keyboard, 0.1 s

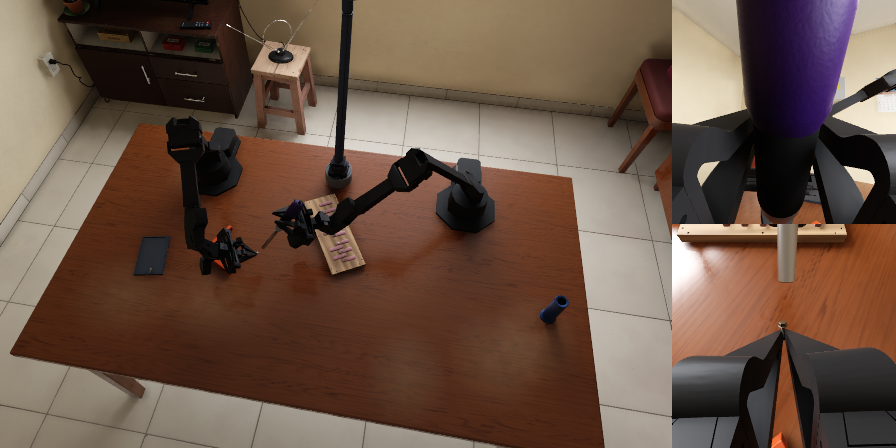R -278 1317 756, 67 71 21, 35 -5 -93, 2. L -184 1152 784, -78 -57 -24, -30 0 95, 29. Camera 1395, -1 83 55, 100 1 0

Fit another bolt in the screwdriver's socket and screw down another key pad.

R> d4 r2 w2 i1 e1 x2 L> x10
